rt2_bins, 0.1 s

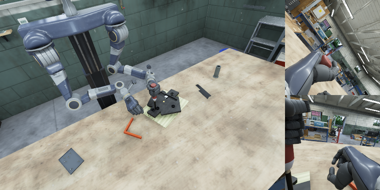R 409 145 140, 51 39 -76, 85 -35 39, 1, tips 18 35 106, 19 59 108, 7 43 74, -10 40 66, -21 39 59. L 404 201 277, 46 -88 14, -88 -47 -9, 0, tips 36 -63 102, 19 -35 72, 5 -34 71, -9 -30 65, -22 -30 63. Base. Camera 941 -76 829, -67 30 -68, 50 86 -12

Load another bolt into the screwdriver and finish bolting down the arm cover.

0 128 128 128 128 128 128 253 128 128 128 128 128 128 128 128 128 128 128 128 128 128 128 128 128 128 128 128 128 254 128 128 128 128 128 128 128 128 128 128 128 128 128 128 128 128 128 128
